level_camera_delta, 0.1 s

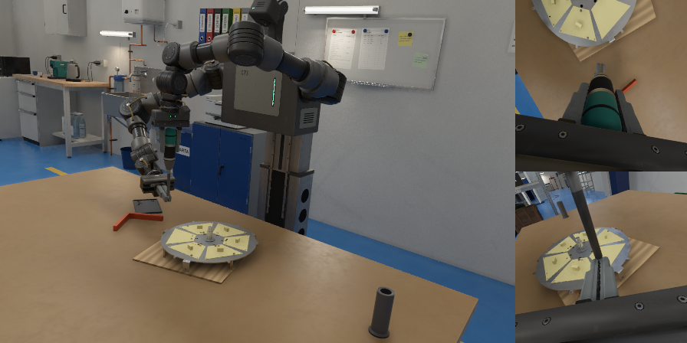R -267 471 1308, 51 24 -82, -85 0 -53, 2. L -259 300 1299, -1 100 -1, -89 -1 -45, 36. Base. Camera 1353, 2 26 96, 100 -7 0

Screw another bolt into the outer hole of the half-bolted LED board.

R500500500500500500507 L500499500500500499464
